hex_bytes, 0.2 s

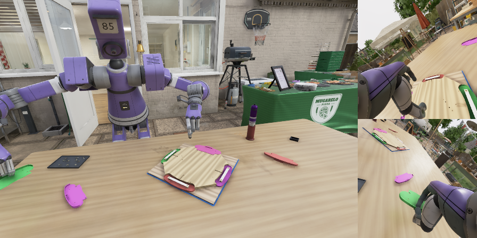R -599 369 454, -2 100 1, 88 2 -47, 0, tips 17 38 106, 19 51 107, 7 45 63, -10 43 56. L 41 322 642, -3 97 -25, 12 25 96, 41, tips 15 -8 118, 15 -86 119, 6 -43 74, -10 -40 66. Base. Camera 464, -1 36 93, 100 3 0

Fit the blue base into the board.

85380E7967E9802A2DFFF80080080080080080080080080080080080080080080080080080091E800800800800800800800800800800800800800800800
